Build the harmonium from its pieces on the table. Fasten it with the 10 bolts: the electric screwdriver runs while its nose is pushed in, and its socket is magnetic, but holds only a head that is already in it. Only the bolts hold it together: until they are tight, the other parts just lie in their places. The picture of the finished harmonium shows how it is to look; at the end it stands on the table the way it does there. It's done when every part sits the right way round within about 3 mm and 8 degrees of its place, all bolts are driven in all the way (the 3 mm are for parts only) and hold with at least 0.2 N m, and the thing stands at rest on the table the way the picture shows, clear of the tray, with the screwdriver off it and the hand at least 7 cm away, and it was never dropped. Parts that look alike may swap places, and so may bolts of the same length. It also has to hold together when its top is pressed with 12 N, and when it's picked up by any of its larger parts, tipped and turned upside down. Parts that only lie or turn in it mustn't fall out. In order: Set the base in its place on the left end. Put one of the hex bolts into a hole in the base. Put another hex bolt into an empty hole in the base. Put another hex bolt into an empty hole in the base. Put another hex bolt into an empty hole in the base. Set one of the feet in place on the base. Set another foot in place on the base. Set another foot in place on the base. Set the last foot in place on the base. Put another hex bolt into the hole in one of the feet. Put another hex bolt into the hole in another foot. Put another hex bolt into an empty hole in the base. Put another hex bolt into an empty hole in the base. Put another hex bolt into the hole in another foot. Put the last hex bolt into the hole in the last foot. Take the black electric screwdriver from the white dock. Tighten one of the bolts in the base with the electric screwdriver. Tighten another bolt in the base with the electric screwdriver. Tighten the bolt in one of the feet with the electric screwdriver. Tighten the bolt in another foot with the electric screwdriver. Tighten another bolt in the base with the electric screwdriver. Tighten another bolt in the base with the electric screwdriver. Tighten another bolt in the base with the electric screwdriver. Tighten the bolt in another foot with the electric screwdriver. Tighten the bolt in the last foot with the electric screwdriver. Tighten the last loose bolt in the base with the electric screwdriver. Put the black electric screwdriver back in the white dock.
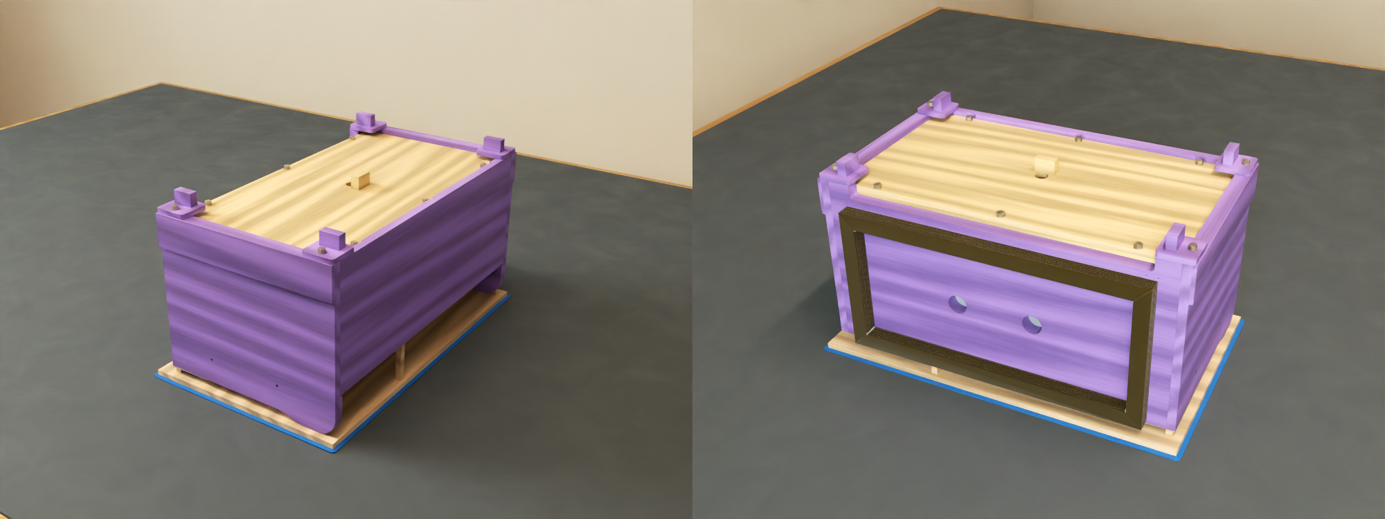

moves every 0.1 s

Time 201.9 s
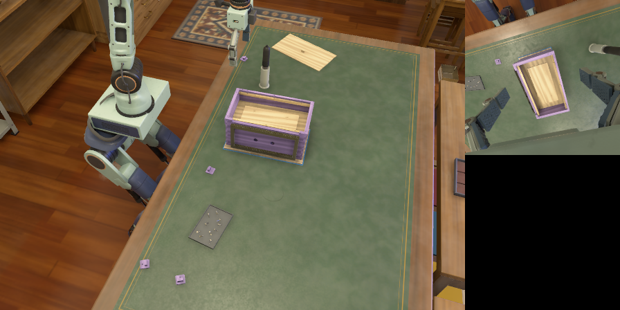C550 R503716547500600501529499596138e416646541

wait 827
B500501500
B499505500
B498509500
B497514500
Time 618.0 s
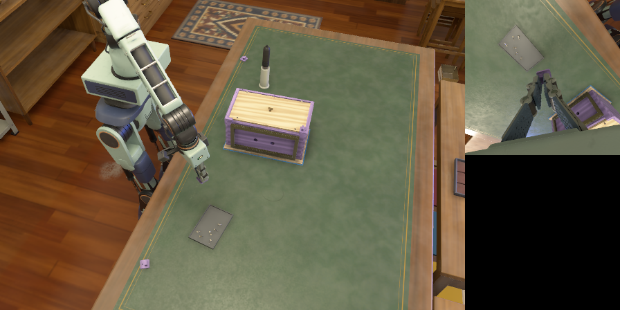C550 R473756446513599510436501577007e420627484

R516493549501492500500e504486517
R515494551501491500500
R513494550501491500500
R513494549501492500500
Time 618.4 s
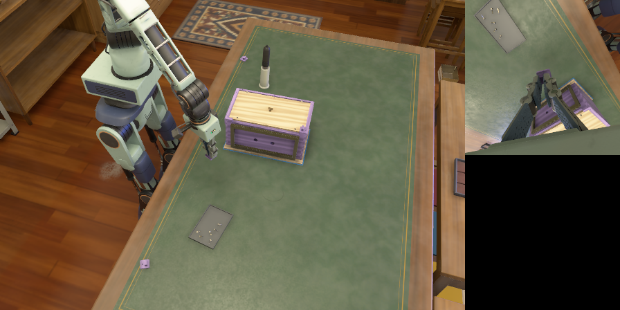C550 R479753468512599512427501568007e422621492

R514495550501492500500
R515496551501492500500
R515497551501492500500
R514498551501491500500
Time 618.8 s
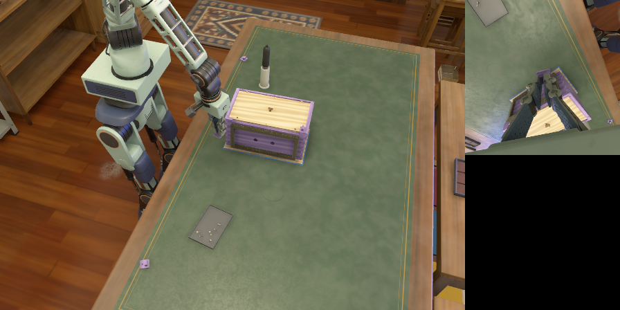C550 R486751490510599514419500559007e426616501

R514499550501491500500
R515500549501492499500
R515500548501492499500
R515499548501492500500
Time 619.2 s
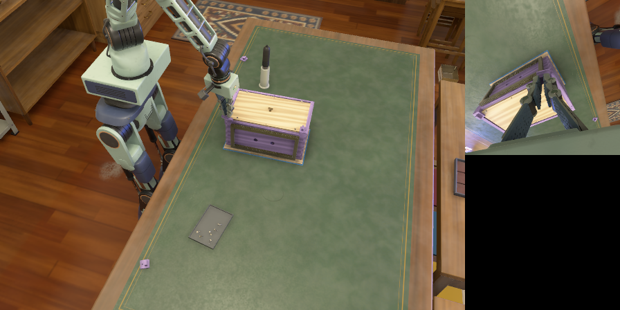C550 R492751512509598515412500548007e432614508

R517498548501492500500
R517498549502491499500
R515498550502491499500
R512499551501492500500
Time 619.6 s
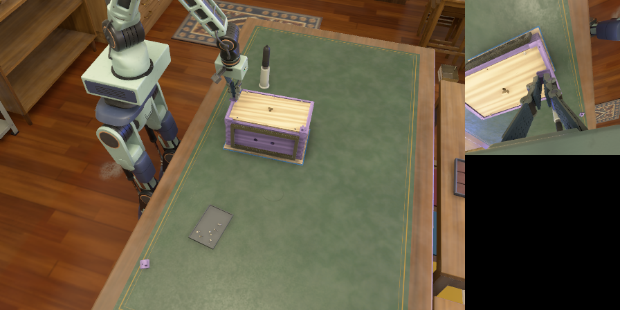C550 R499750533507598518407500536007e438614514

R512502550501492500500
R512505547501493499500
R510508536501494499500
R506511526501496499500
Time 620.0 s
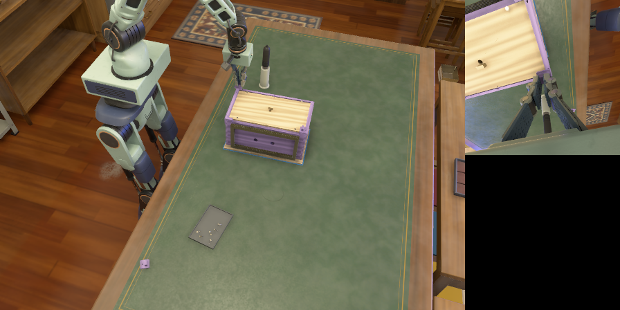C550 R503753552505598519403500526007e448616520

R503514514501498499500
R501514505
R500510500
R500507499
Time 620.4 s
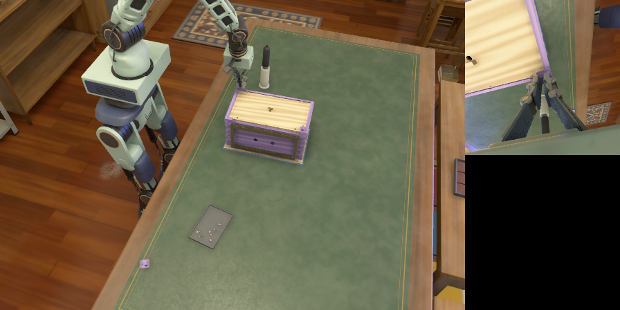C550 R504758554506598520403500525007e453619520

hold
hold
hold
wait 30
R500501500
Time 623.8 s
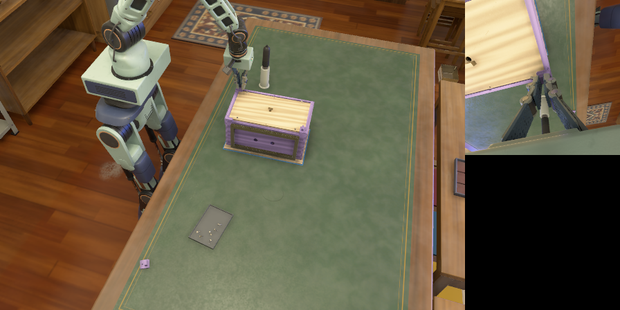C550 R504759554506598520403501525007e454620520

R500503500
R501504500
R500504500500499500500
R500504501
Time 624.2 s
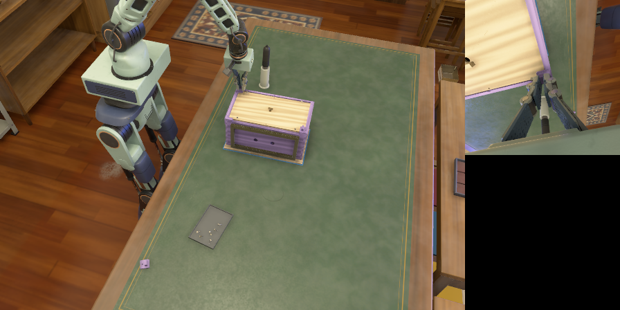C550 R504760554506598520403501525007e455620520

R500503500
hold
R500502500
R500502500
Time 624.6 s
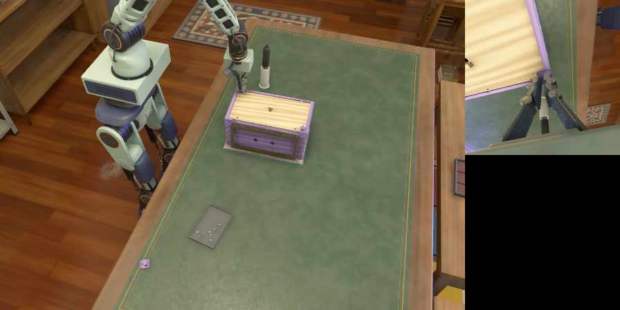C550 R504761554505598520403500524007e456621519

R500502499
R500502499
hold
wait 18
R500502499500500500514
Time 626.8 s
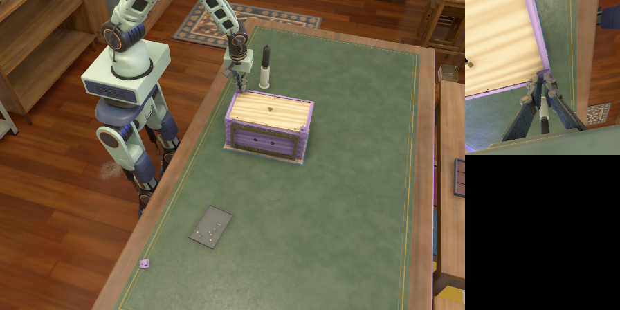C550 R504761554506598520403501524007e456621519

R500502499500500500510
hold
hold
hold
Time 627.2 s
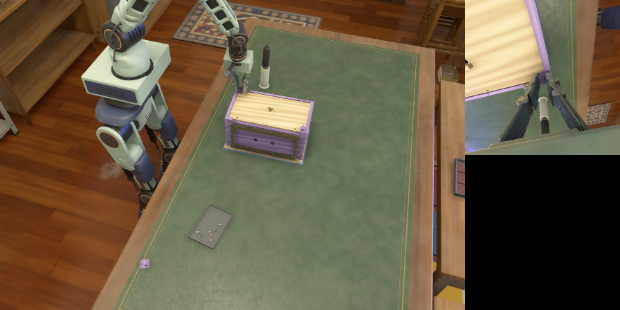C550 R504762554506598520403501524017e456621519

hold
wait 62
R500497501
R500493503
R500489508499501501500
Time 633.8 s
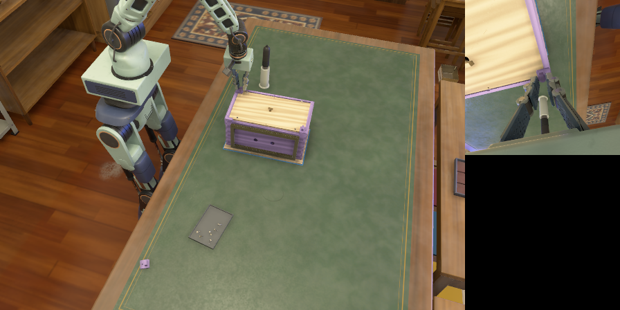C550 R504760554506598520403501524017e455620519

R501487516499502501500
R503489529499503501500
R503492539498503501500
R503496546498504502500
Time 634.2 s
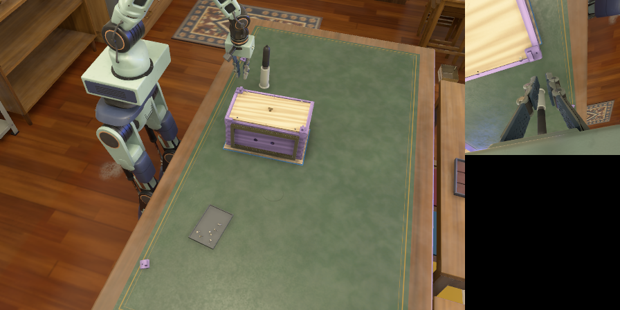C550 R505756566505598518404500528017e455618529

R502499549498504502503
R502502551498504501500
R502503551498505501500
R502504552498505501500
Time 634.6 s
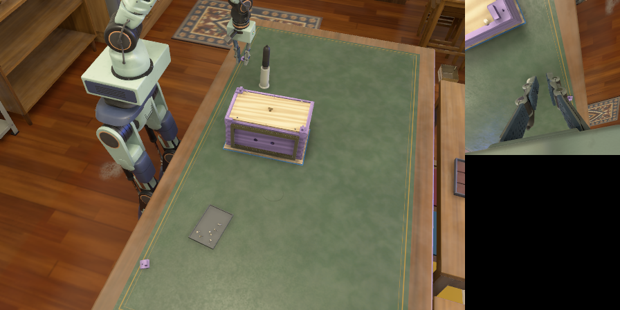C550 R506756592503599513407498536020e460620545

R503505551497504501500
R503507552498504501500
R503508552498505501500
R504509551498505501500
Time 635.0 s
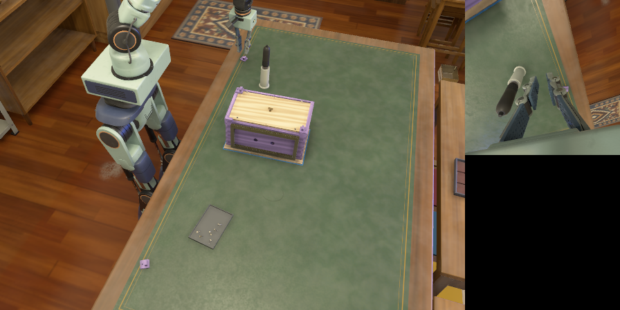C550 R507759615501600509409498542020e465626561

R504510550498504500500
R504513550498504500500
R504517550498505500500
R504522547498505500500
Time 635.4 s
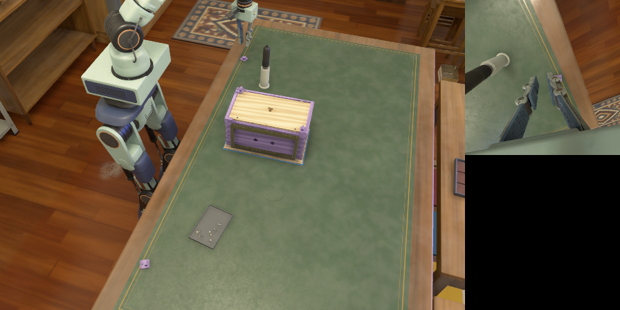C550 R509766637501600505413498549020e469637579

R503525543498505500500
R502530538498504500500
R501536533499504500500
R501540526499504500500
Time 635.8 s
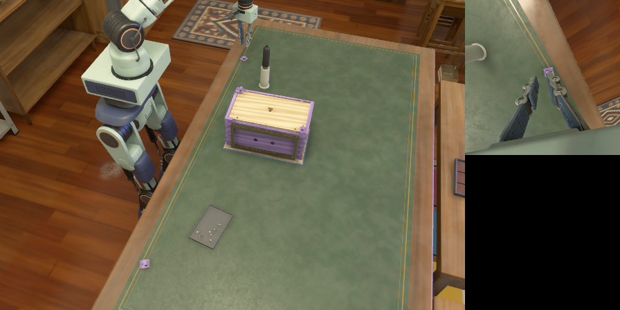C550 R509780653499600501416499555020e471654594

R502540518499504500500
R502536510
R501530504500501500500
R501519501
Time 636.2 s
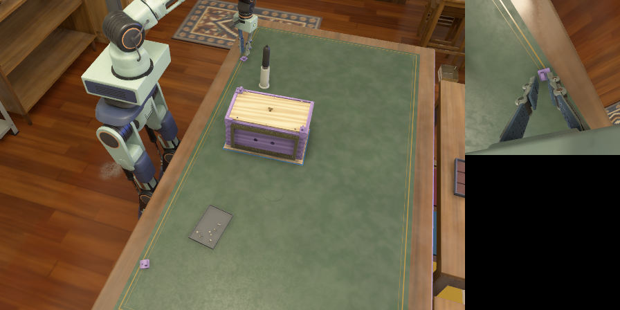C550 R510795657499600499418499557020e473669601

R500511500
hold
hold
hold
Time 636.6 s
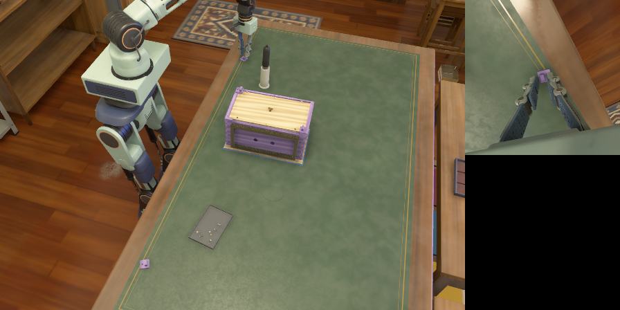C550 R510797657499600499418499557020e473671602

hold
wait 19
R500501500
R501503500
R501505501
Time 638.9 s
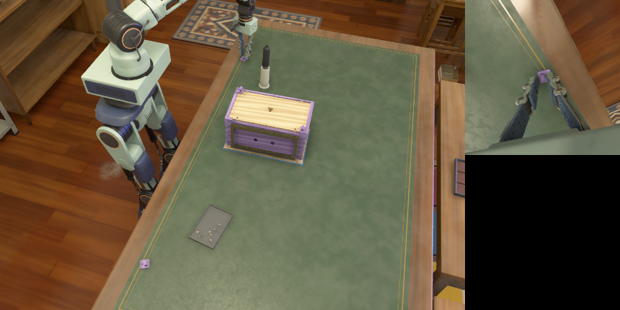C550 R510797657499600500418499557020e473671602

R501508501
R501509501
R501509500
R500506500
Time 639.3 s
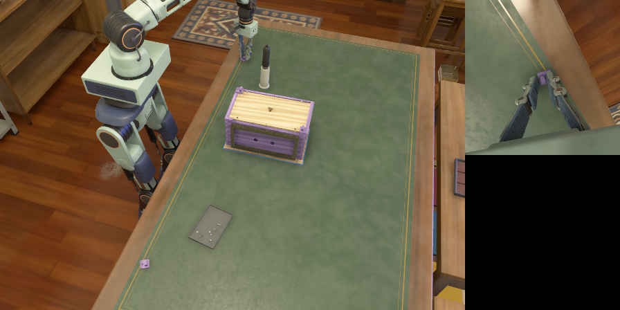C550 R510801657499600499418499557020e474675603

R499504500
hold
R500501500
R500500500500501499480
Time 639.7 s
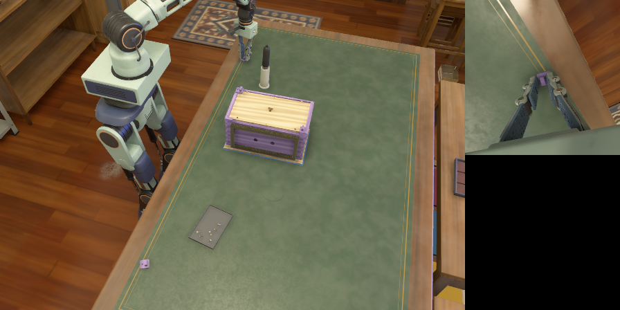C550 R510802657499600500418499557020e474675603

hold
R500500500500500500500
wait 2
R500500500
hold
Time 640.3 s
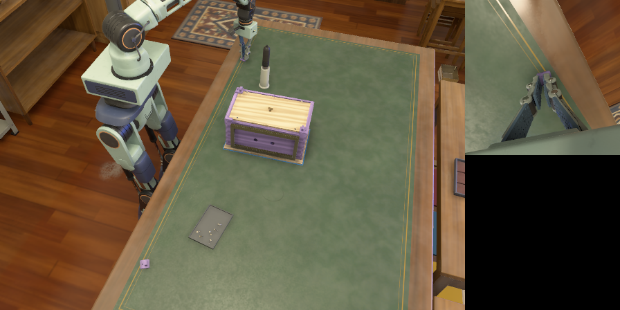C550 R510802657500600499418500558007e473675603

hold
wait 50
R500498500
R500495501
R501487500500502500500
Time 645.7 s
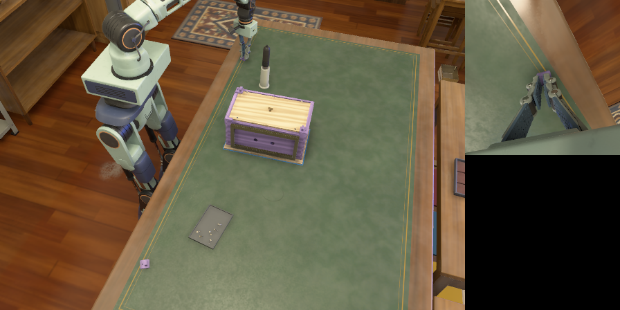C550 R510800658500600500419500558007e473674603

R502478499500506500500
R503467496500512500500
R503458493500518501500
R505452489500522501500
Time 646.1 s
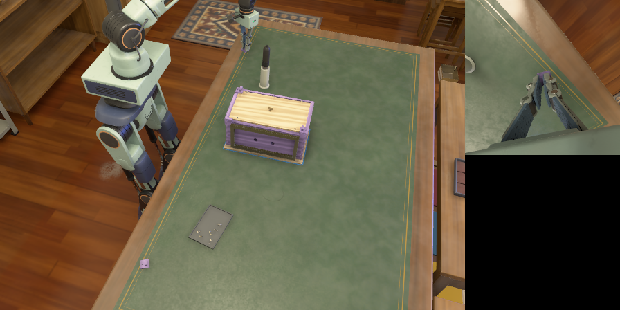C550 R511784656500600500433499574007e471663600

R508449485499524500500
R511451479499525500500
R513455473499526501500
R515459469500526501500
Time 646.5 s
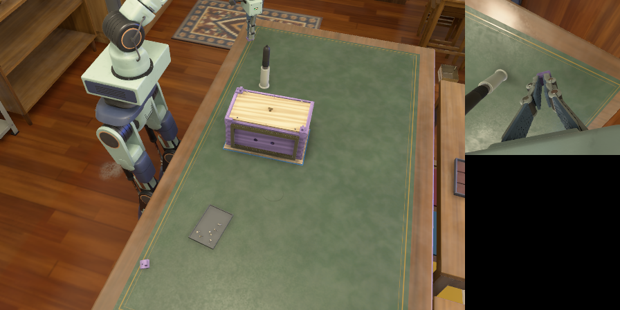C550 R517763646500600500466500594007e467647593

R516461465500525501500
R517467464500525500500
R518474464499525500500
R519479462499524501500
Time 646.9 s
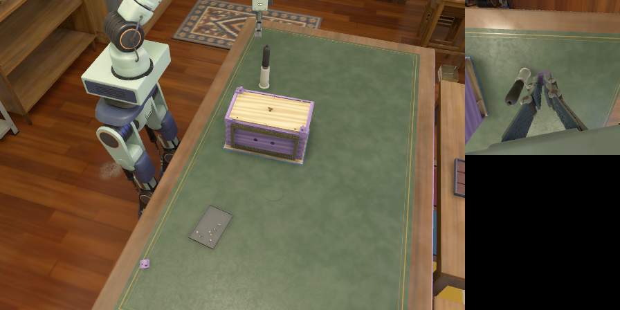C550 R525750631500600501504499600007e465637584

R520481460499524501500
R521483458500524500500
R520485456500524500500
R520487456500523500500
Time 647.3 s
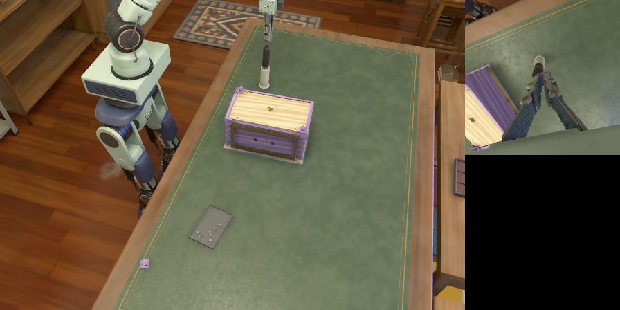C550 R533743614499600501536499593007e465632576

R522488456499523500500
R523490456499524500500
R522493456499524500500
R521496455500524500500
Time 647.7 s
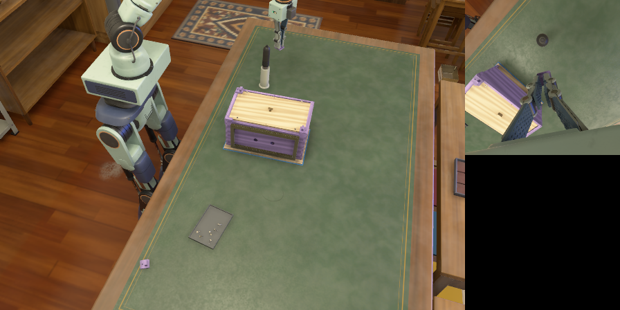C550 R544739592499600501571500571007e468631570

R521496455500524499500
R521499455500523499500
R522501455500524500500
R522505456499524500500
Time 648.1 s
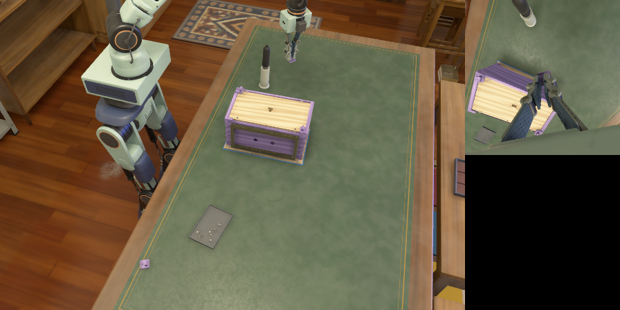C550 R554738572500600501592500540007e473634564

R522507457499523499500
R522511457500523499500
R522514456500524499500
R521518459500524500500
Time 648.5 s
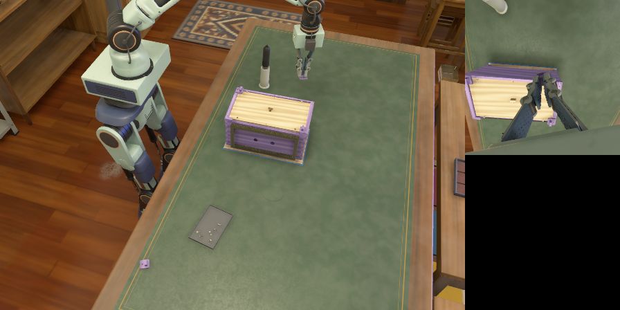C550 R564744553500600501600500505007e480642558

R519522464500523500500
R516525471500520499500
R511526478499515499500
R506523485499509499500
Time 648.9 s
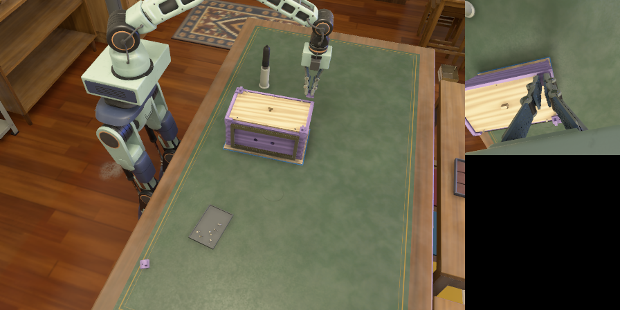C550 R571755540500600500597500478007e488654552

R503519493500504499500
R501512497
R500508499
R499504500
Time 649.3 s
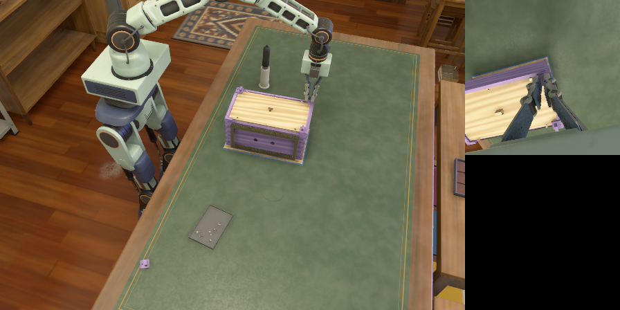C550 R571760539501600501597500475007e490657551

hold
hold
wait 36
R500501500
R500502500
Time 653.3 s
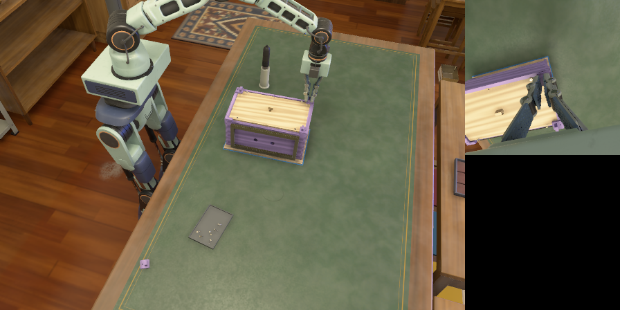C550 R571760539501600501597499476007e490657551

R500503500
R500503500
R500502500
R500501500
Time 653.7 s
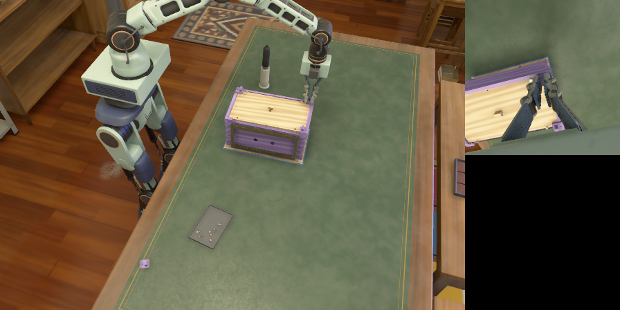C550 R571761539501600501597500476007e490657551

R500501500
R500502499
R500502499
R500502500
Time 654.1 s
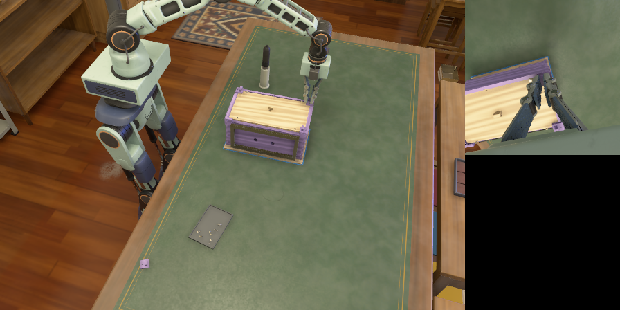C550 R571762539501600501597499476007e490658551

hold
hold
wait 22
R500501500501500501500
hold
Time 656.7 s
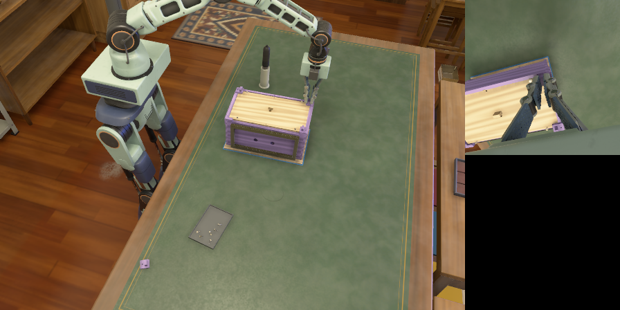C550 R571762539501600501597500476007e490658551

R500501500500500500500
hold
hold
hold
hold
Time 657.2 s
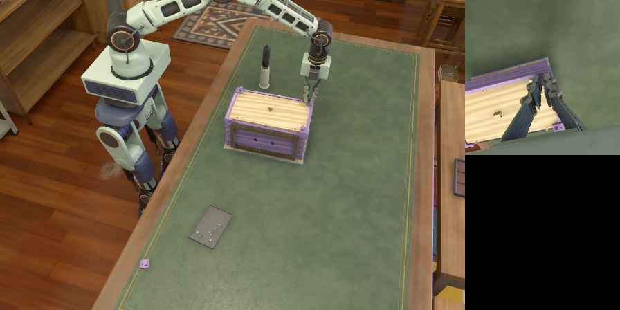C550 R571762539500600501597500476007e490658551

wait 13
R500501500500500500514
R500501500500500500510
hold
hold
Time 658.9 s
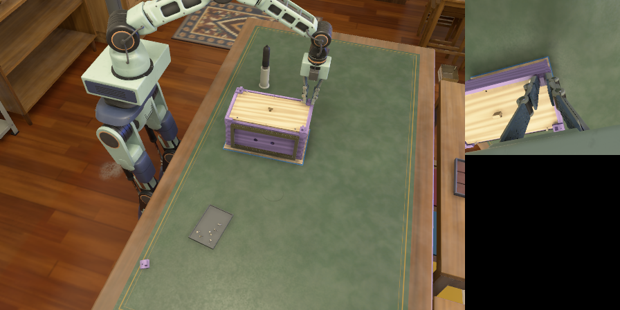C550 R571762539500600501597500476017e490658551

R500499500
hold
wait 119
R500498500
R500495500
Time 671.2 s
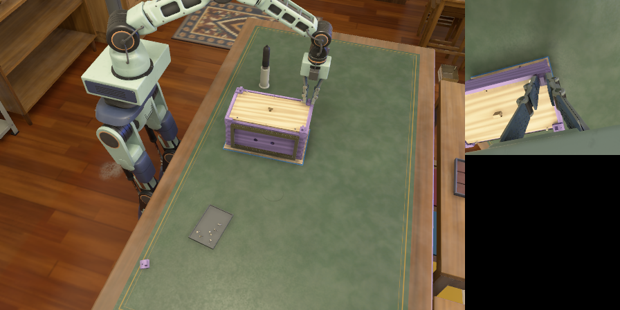C550 R571762539500600501597500476017e490658551

R497491496
R492489490
R484489482500499500500
R477491474500498500500
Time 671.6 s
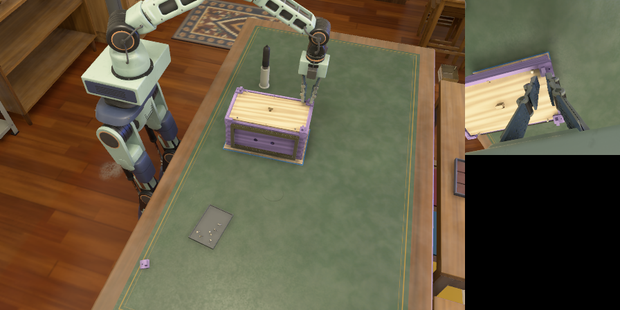C550 R567758535501600501597500476017e488652550

R471494468500498501500
R466496464500497501503
R463498462500497500500
R463498462500497500500
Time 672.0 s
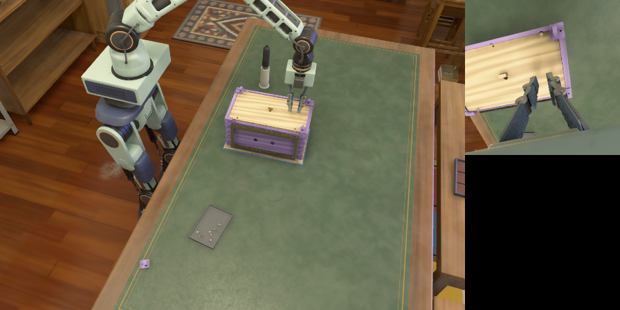C550 R553756519501600501598499480020e481641543

R465499463500497501500
R466500464500497501500
R466500464500498501500
R466499463499498501500
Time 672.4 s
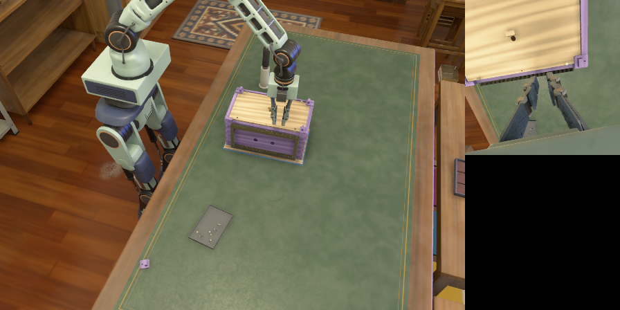C550 R537756503501600501599500484020e474633535

R467500464499497501500
R466502463500497501500
R465503463500497500500
R464502462500497500500
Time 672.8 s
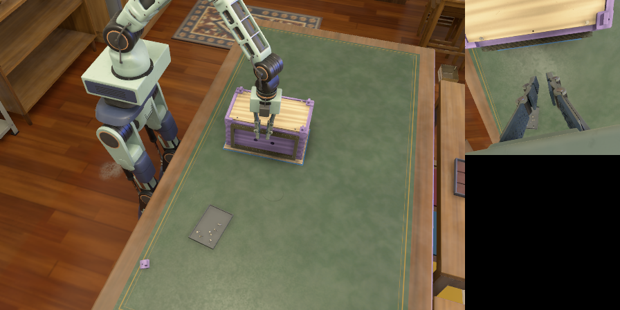C550 R522756486500600501599500489020e469629526

R465502464500497501500
R466503464500497501500
R467504466500498500500
R467503464499498500500
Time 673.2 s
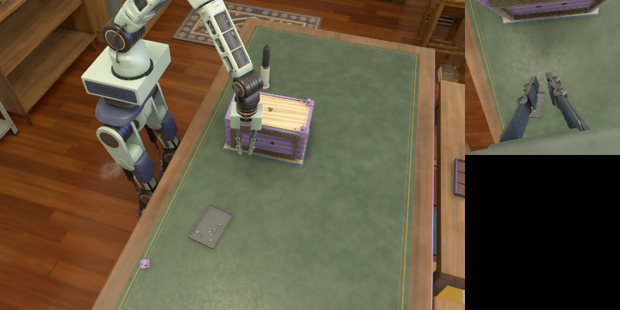C550 R507757471500600501600500493020e463628517

R466503463499497500500
R467504465500497500500
R467505466500497501500
R467504464500497501500
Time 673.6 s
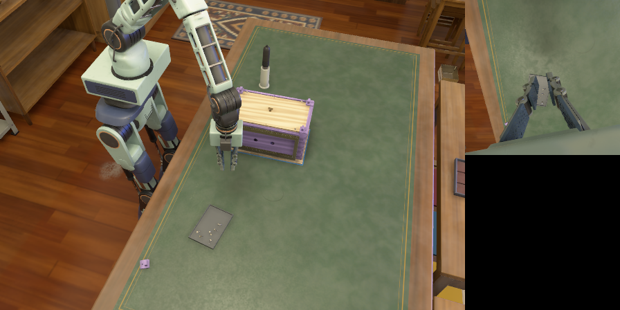C550 R492759455500600501600500498020e458628507

R466504463500497500500
R465505464500498500500
R466506463499498500500
R467507462499497500500
